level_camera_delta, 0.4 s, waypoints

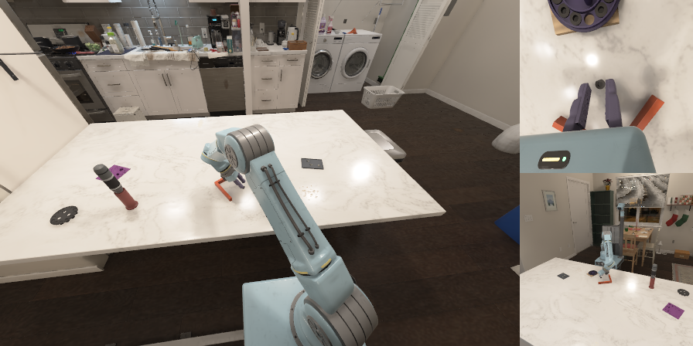R -85 602 534, 52 85 -9, -18 0 -98, 23. Base. Camera 1397, 0 70 71, 100 0 0

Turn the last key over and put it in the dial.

R505516502500487500500
